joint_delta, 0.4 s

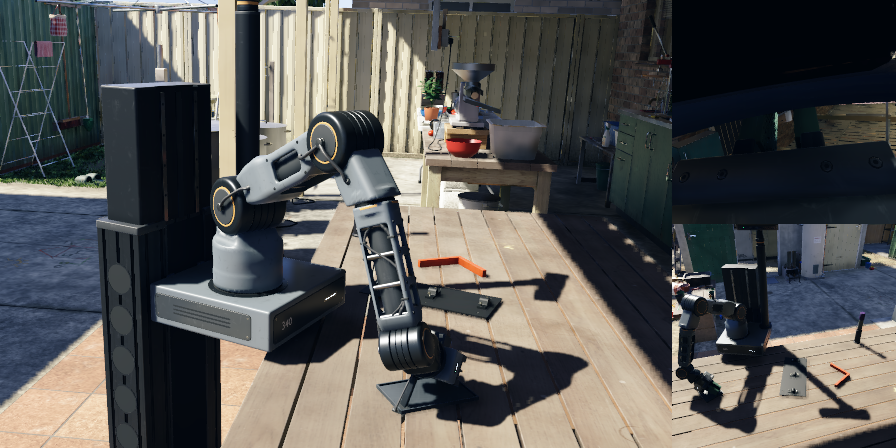R joints 20 54 105 65 66 23, 479 8 25, 9 84 -54, -99 11 0, 17. Torso joints 467. Base. Camera 817 -1078 571, -45 86 -25, 88 47 3

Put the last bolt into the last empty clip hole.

R498503499498495501493 B500500500
